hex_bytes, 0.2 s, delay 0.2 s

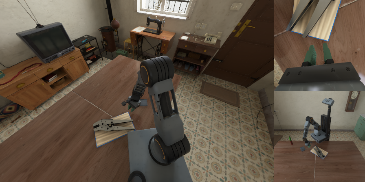R -46 684 353, -29 91 -30, -74 -1 67, 24. Base. Camera 779, 0 78 62, 100 0 0

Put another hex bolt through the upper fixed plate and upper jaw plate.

63E81C6B26D79DD986BFD800800800
